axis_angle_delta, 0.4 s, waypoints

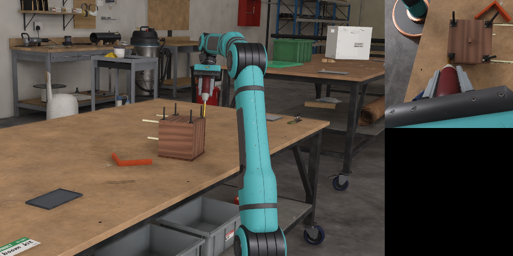R 558 -492 250, -17 38 -91, 89 45 1, 35. Base. Camera -501 1337 555, 51 -83 -21, -85 -53 3

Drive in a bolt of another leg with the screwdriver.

position: 0.0 0.0 -0.2; rotation: -0.90 -0.43 -0.10 0.6; gripper: 0.0
base: 0.0 0.0 0.0
